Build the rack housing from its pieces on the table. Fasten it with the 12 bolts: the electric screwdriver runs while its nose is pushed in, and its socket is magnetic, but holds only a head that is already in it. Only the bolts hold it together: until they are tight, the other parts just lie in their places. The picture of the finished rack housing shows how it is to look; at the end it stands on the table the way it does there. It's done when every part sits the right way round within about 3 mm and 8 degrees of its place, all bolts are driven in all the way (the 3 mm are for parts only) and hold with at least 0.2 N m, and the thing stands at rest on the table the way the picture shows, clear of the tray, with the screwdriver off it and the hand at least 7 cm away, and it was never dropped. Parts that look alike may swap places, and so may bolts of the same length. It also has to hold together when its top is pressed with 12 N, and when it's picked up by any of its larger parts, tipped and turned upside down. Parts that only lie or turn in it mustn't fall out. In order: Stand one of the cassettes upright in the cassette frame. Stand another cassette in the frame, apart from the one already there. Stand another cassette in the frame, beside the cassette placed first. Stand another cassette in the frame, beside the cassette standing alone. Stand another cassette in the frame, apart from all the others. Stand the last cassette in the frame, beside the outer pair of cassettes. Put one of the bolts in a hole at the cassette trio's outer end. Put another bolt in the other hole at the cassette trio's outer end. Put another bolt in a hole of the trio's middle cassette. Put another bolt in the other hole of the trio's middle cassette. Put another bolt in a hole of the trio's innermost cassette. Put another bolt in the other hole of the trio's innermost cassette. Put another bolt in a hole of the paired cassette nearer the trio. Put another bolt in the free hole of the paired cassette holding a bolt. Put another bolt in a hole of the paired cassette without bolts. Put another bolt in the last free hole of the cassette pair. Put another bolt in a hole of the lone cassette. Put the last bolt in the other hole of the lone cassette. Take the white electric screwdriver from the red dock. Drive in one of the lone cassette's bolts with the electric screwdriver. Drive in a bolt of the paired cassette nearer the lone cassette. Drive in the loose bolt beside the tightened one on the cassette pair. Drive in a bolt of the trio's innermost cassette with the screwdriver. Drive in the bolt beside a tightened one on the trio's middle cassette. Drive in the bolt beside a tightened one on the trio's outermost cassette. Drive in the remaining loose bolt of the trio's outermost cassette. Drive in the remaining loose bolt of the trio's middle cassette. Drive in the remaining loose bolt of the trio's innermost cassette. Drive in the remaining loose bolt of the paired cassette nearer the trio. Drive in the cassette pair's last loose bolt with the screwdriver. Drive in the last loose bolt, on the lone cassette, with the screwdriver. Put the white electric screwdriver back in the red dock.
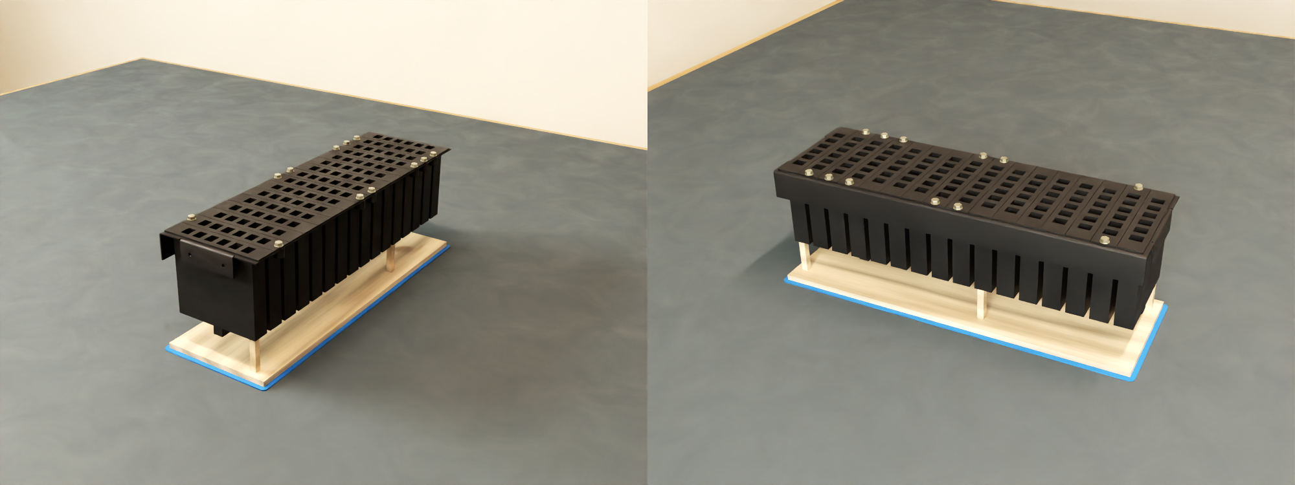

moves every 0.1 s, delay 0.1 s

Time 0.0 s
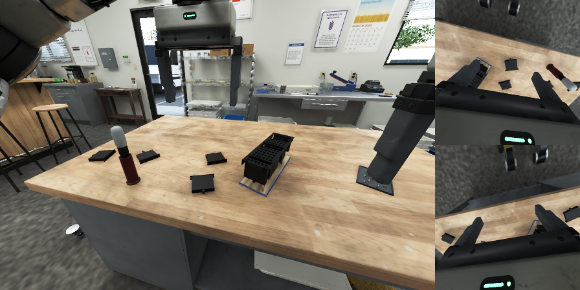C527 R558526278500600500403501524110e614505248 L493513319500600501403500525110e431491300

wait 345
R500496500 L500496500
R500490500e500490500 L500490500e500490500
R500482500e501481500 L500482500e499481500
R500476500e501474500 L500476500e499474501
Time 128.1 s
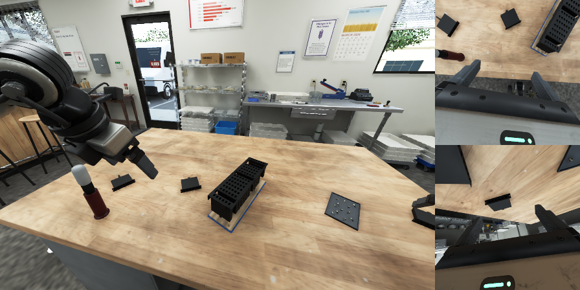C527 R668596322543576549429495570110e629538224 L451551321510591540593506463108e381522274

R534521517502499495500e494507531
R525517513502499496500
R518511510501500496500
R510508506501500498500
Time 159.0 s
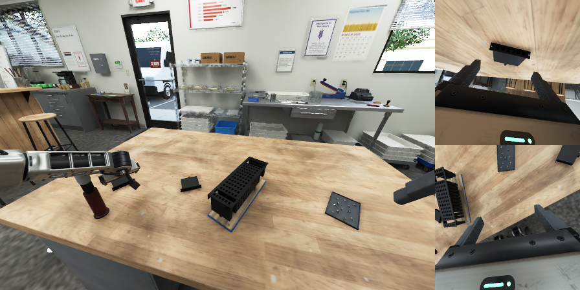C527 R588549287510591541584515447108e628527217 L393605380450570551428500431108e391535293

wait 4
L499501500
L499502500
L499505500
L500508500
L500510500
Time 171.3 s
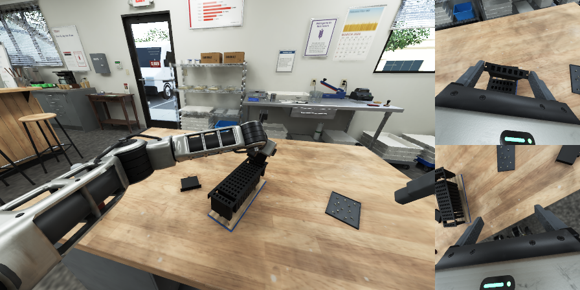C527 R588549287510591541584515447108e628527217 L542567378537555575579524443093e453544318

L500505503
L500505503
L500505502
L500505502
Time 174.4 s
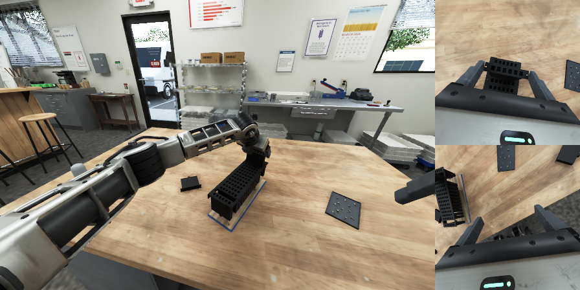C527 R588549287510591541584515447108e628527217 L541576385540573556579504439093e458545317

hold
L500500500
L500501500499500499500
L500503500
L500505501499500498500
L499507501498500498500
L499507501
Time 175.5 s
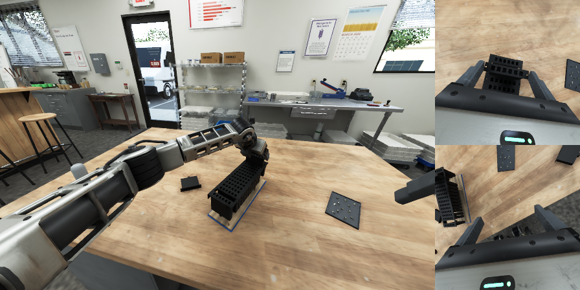C527 R588549287510591541584515447108e628527217 L541580386542573554579500439093e458548317

L500511500
L500510500
L500509499
L500508499
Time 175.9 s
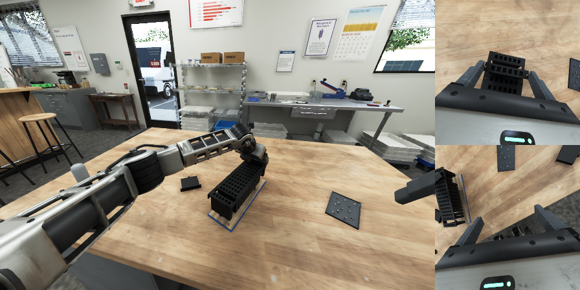C527 R588549287510591541584515447108e628527217 L541585386542573554579500439093e457550317

L500508500
L500507500
L500506500
L500505500
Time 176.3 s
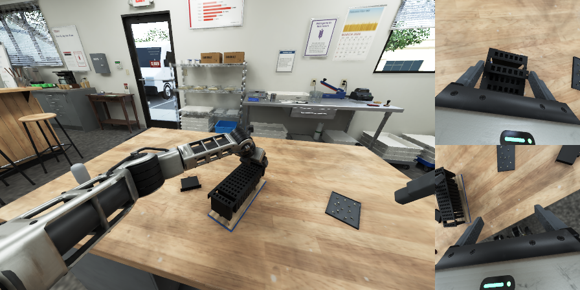C527 R588549287510591541584515447108e628527217 L541588386542573554579500439093e457552316

L500504500
L500502500500500500514
L500501500500500500510
hold
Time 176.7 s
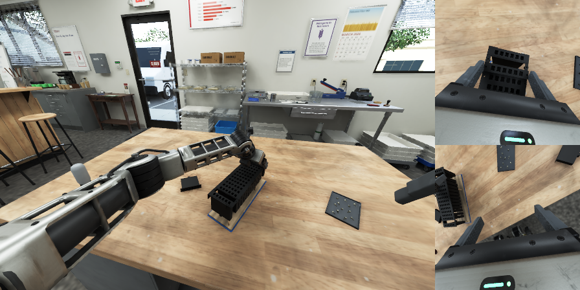C527 R588549287510591541584515447108e628527217 L541590386542573554579500439106e457553316

hold
hold
hold
hold
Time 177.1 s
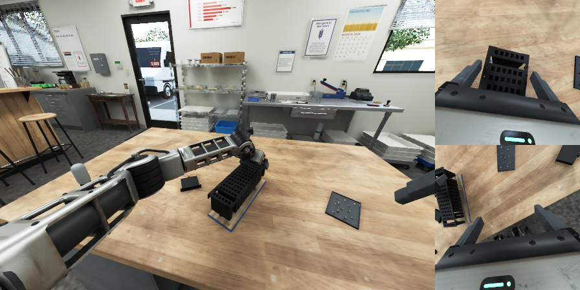C527 R588549287510591541584515447108e628527217 L541590386542573554579500439103e457553316

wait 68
L500499500
L499496499
L497493498500500500505
L495489497
L490485494499501501500
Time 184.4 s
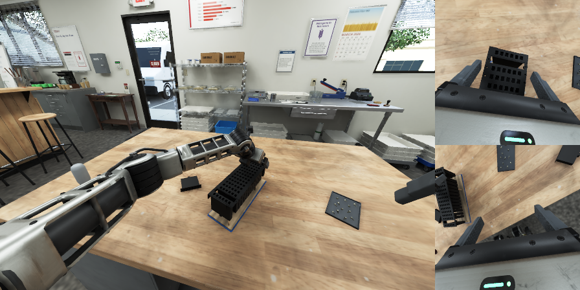C527 R588549287510591541584515447108e628527217 L540588385542573554579500439108e456552316

L484482487500502503500
L476481481500503505500
L469481477500505507500
L463481474499506508500
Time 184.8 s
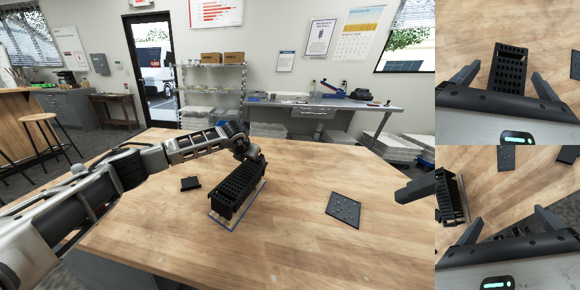C527 R588549287510591541584515447108e628527217 L532581379540575553577504436108e448549317

L458482469499506509500
L456483466499507510500
L455483465499507510500
L454483467499507510500
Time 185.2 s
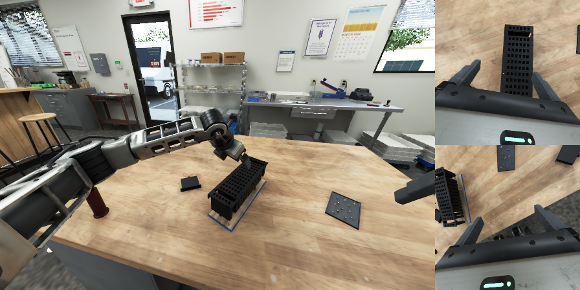C527 R588549287510591541584515447108e628527217 L515573366535580549569513429108e431544316

L454484468499507510500
L454484468499507510500
L454484468499507510500
L454484468500507510500e464486479
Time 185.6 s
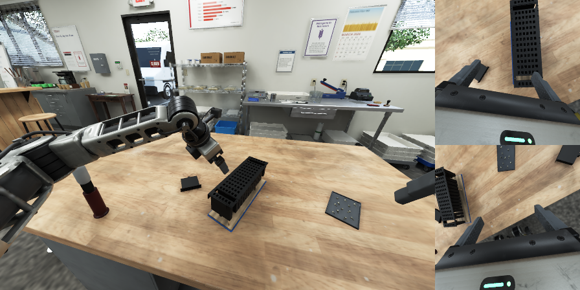C527 R588549287510591541584515447108e628527217 L495566352528584546560522423108e414539311

L455485468499507510500
L456485468499507510500
L456483468499507510500
L456481468499507510500
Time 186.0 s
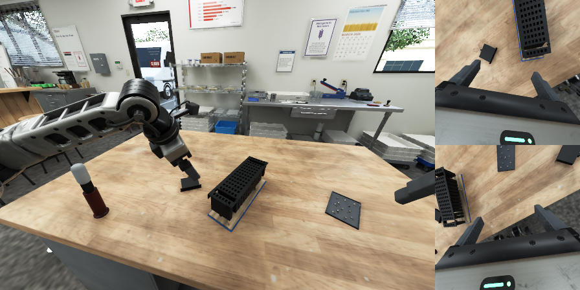C527 R588549287510591541584515447108e628527217 L476559339521588544548530417108e400534301

L455482469499507509500
L457484471499507509500
L464487475499505508500
L473490480499504506500
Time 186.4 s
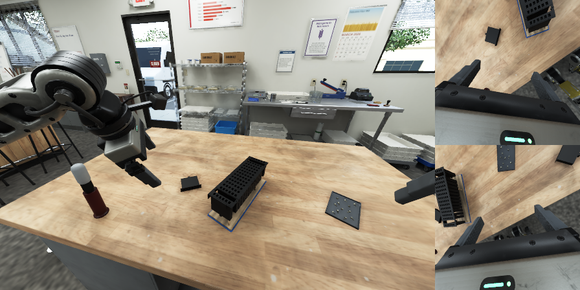C527 R588549287510591541584515447108e628527217 L458552326513590542535535413108e388532289

L481493487499503504500
L488496493500502503500
L495498497
hold
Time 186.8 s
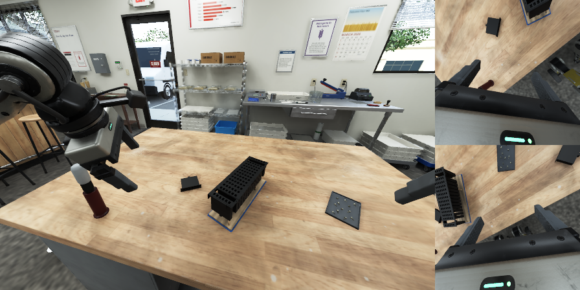C527 R588549287510591541584515447108e628527217 L451549321510591541530537412108e383532282

hold
hold
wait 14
R500500501 L499500500 B500500504
R497500504500499500500 L495500498500499500500 B500500516
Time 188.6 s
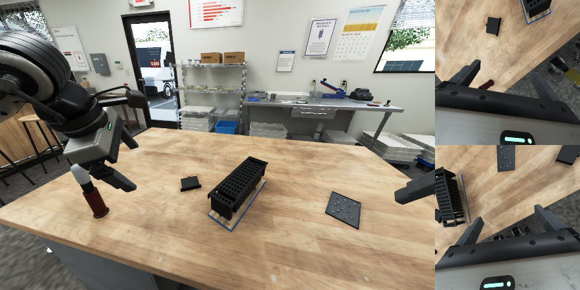C527 R588549287510591541584515447108e628527217 L451549321510591541530536412108e383532282

R491500511500496500500 L487500494500496500500 B500500534
R485500518500494500500 L479500490500494500500 B500500550
R483500520500493500500 L476500488500494500500 B500500560
R485500516500494500500 L480501489500495500500 B500500562
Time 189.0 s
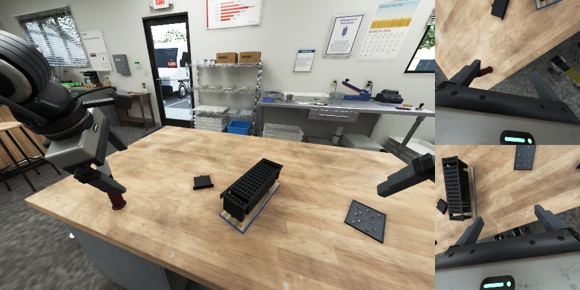C527 R583549292507591541587515452108e628525219 L445549318507591541535537414108e382532280

R492500509 L489500494 B500500557
R500500500500500500500 L501500500 B500500544
R508500491500503500500 L511500506499502500500 B500500527
R515500483500506500500 L520500510499505500500
